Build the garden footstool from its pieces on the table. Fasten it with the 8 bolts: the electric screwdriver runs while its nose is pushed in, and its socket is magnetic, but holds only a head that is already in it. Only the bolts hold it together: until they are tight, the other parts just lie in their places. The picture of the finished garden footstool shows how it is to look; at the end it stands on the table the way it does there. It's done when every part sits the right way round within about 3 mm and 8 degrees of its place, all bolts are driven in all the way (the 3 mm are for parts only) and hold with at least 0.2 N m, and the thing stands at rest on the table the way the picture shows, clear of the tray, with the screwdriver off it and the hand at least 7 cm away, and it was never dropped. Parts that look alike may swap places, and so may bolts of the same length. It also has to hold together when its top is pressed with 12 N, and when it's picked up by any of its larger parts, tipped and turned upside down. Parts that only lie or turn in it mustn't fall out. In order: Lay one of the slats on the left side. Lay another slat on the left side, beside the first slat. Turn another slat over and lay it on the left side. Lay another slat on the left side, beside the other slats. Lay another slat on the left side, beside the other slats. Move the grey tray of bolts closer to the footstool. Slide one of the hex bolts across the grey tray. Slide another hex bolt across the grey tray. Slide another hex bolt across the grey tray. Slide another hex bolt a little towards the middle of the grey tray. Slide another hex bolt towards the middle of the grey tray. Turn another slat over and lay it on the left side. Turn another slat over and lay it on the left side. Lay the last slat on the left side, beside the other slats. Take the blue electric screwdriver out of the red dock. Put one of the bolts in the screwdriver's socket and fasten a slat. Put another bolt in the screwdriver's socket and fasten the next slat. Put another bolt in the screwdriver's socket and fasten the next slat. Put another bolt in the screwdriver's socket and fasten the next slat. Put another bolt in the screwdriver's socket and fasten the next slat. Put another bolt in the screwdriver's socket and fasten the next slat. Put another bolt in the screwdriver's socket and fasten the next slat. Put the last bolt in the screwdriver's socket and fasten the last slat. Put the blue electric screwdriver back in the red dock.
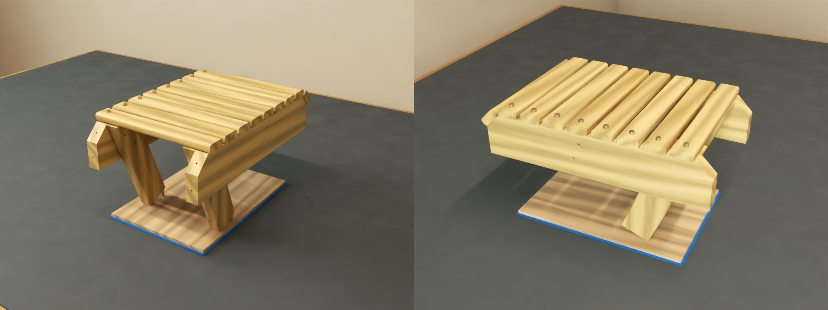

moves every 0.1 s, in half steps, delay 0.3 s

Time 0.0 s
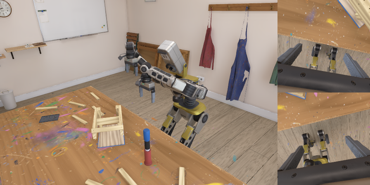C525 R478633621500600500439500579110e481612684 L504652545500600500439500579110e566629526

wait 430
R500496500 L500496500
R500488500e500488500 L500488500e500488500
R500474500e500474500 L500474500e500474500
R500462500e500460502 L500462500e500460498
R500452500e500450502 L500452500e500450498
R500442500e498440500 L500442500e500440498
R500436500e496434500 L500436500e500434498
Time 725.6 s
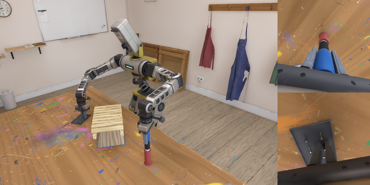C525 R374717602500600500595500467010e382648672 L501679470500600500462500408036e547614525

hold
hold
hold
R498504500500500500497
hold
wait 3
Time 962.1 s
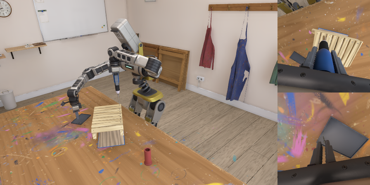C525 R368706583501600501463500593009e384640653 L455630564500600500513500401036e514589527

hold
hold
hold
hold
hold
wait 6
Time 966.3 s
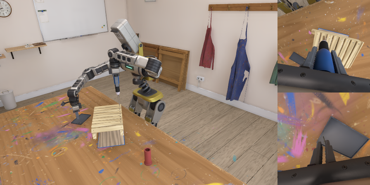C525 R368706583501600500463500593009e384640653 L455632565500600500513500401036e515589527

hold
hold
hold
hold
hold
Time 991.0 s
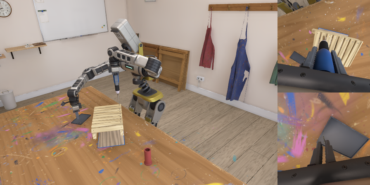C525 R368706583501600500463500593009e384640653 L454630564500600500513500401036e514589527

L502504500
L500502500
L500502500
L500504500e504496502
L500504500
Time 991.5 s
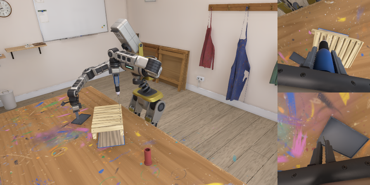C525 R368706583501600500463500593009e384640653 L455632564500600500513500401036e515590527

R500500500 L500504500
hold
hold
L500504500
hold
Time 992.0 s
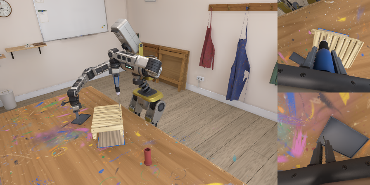C525 R368706583500600500463500593009e384640653 L455632564500600500513500401036e515589527

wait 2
L500502500
L500498498
L500492498
L500486500
L500482500
L500486500
L498492500
hold
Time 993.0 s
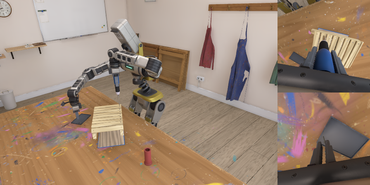C525 R368706583501600500463500593009e384640653 L455631564500600500513500401036e515589527

hold
hold
hold
hold
hold
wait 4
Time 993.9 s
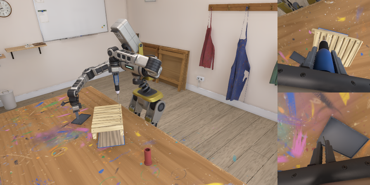C525 R368706583500600500463500593009e384640653 L454629564500600500513500401036e515588527

hold
hold
hold
hold
hold
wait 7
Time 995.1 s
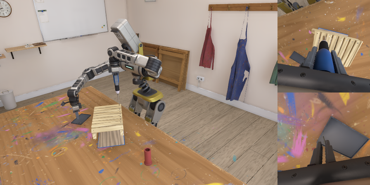C525 R368706583501600500463500593009e384640653 L454629564500600500513500401036e515588527

hold
hold
hold
hold
hold
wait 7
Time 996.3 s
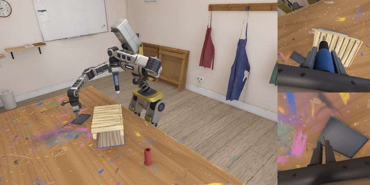C525 R368706583501600500463500593009e384640653 L454630564500600500513500401036e515588527

hold
hold
hold
hold
hold
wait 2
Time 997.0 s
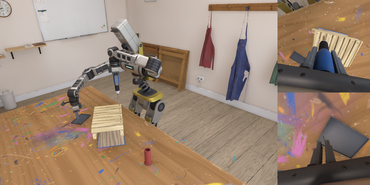C525 R368706583501600500463500593009e384640653 L454630564500600500513500401036e515588527

hold
hold
hold
hold
hold
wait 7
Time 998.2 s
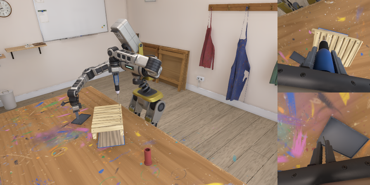C525 R368706583501600500463500593009e384640653 L454630564500600500513500401036e515588527

hold
hold
hold
hold
hold
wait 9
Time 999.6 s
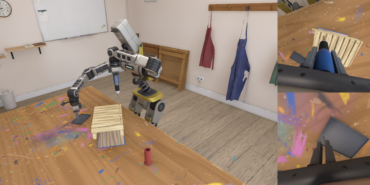C525 R368706583501600500463500593009e384640653 L454630564500600500513500401036e515588527

hold
hold
hold
hold
hold
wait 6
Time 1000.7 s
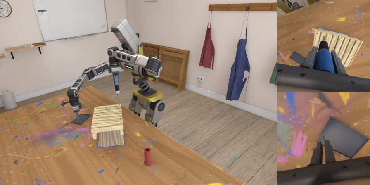C525 R368706583501600500463500593009e384640653 L454630564500600500513500401036e515588527

hold
hold
hold
hold
hold
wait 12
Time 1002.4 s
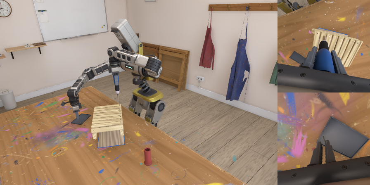C525 R368706583501600500463500593009e384640653 L454630564500600500513500401036e515588527

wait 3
L502502502
L502506504
L502508504
L500508502
L500506502
hold
L500500500
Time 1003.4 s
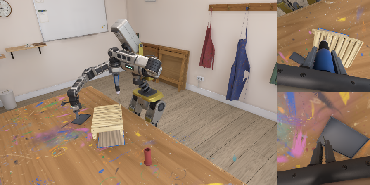C525 R368706583501600500463500593009e384640653 L455631565500600500513500401036e515589527

L500502500
L500504500
L500504500
hold
hold
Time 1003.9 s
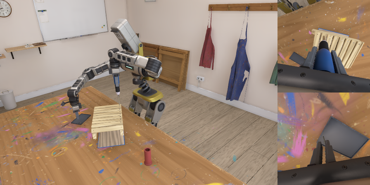C525 R368706583500600500463500593009e384640653 L455632565500600500513500401036e515589527

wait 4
L500500500
L500504500
L502506500
hold
L500502502
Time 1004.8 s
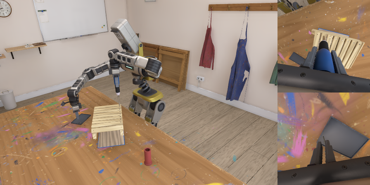C525 R368706583500600500463500593009e384640653 L455633565500600500513500401036e515590527

L500504502
L500504500
L500504500
L500504500
hold
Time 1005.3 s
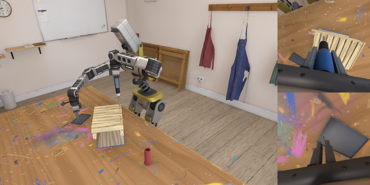C525 R368706583501600500463500593009e384640653 L455635565499600500513500401036e515590526

L500506500
hold
L500506500
hold
L500506500
L500508500
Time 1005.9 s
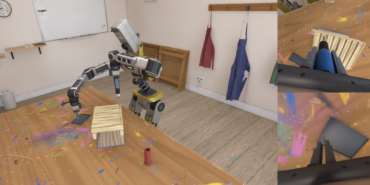C525 R368706583500600500463500593009e384640653 L455636565499600500513500401036e515591526

hold
hold
hold
hold
hold
Le472566478
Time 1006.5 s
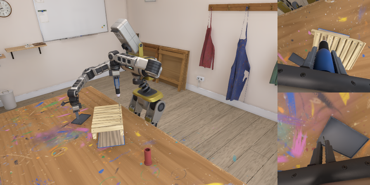C525 R368706583500600500463500593009e384640653 L455636565499600499513500401036e515591526

L502506500
L500510498
hold
hold
hold
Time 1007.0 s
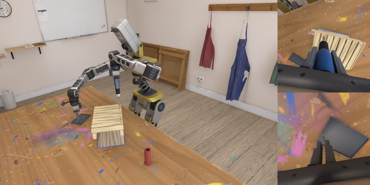C525 R368706583501600500463500593009e384640653 L455636565499600499513499401036e511599523

L500508500
hold
hold
L500508500
hold
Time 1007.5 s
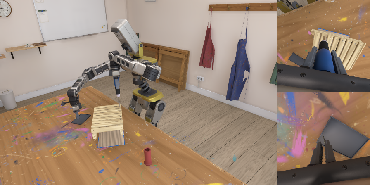C525 R368706583500600500463500593009e384640653 L455636565499600499513500401036e511599523

hold
L500508500
hold
hold
hold
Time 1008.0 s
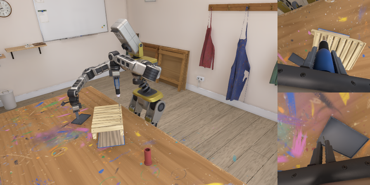C525 R368706583500600500463500593009e384640653 L455637565499600499513499401036e511599523

L500508500
hold
R500500500498500504500
R500502500497500508500 L500508500
R500506500495500516500
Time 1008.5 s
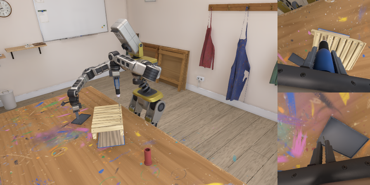C525 R368706583500600500463500593009e384640653 L455637565499600499513499401036e511599523

R500512500490498527500
R500516500485498537500
R500518502483500543500 L502508500
R502520500483500543500
R504524498483498539500 L500508500
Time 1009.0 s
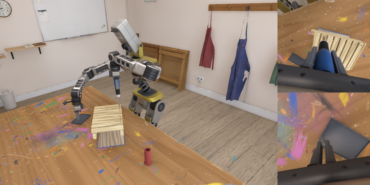C525 R368707583488599496462500593009e382640656 L455637565499600499513499401036e511599523

R502524500486498533500 L500508500
R502522500492500523500
R500518498495500512500 L500508500
R500512498
R498508502500500500497 L500510500
